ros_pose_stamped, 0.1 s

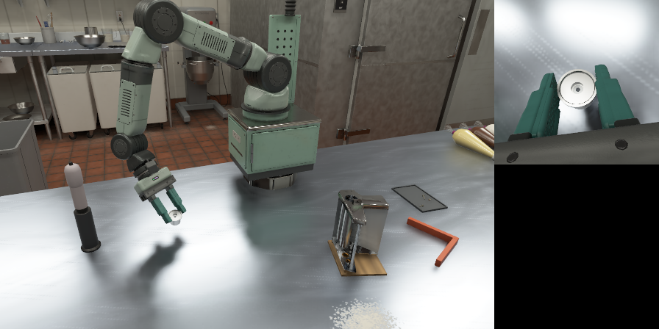R 203 -379 56, 52 39 -76, 44 -88 -15, 38. Camera 975 -466 579, -84 32 -44, 35 94 1
pose: {position: {x: 0.2033, y: -0.3795, z: 0.0555}, orientation: {x: -0.919, y: -0.191, z: -0.312, w: 0.146}}
gripper: {position: 0.0378}

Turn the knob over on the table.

pose: {position: {x: 0.2019, y: -0.3797, z: 0.0498}, orientation: {x: -0.907, y: -0.165, z: -0.352, w: 0.162}}
gripper: {position: 0.0278}
